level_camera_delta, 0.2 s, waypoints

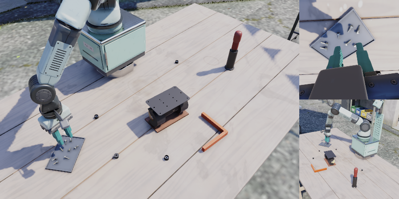R -310 747 556, 8 99 -7, 61 1 79, 30. Camera 814, 0 71 71, 100 1 0

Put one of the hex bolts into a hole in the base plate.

R503499505499518498500
